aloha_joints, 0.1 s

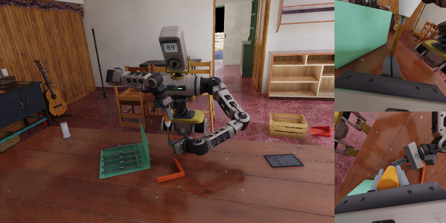R joints 114 18 -97 93 -53 83 117, 376 15 988, -18 19 -96, 69 72 1, 33. L joints 59 35 -75 80 -37 76 -95, 387 22 837, -50 -83 -24, -86 52 0, 2. Torso joints 310. Base. Camera 1347 304 1417, -89 -27 -37, -26 96 -6
[1.030, 0.606, -1.311, 1.392, -0.647, 1.332, -1.654, 0.02, 1.994, 0.319, -1.685, 1.623, -0.931, 1.448, 2.034, 0.30, 0.310, 0.000, 0.000, 0.000]

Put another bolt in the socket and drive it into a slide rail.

[1.030, 0.607, -1.310, 1.392, -0.645, 1.333, -1.654, 0.00, 1.993, 0.317, -1.686, 1.622, -0.931, 1.451, 2.035, 0.21, 0.310, 0.000, 0.000, 0.000]
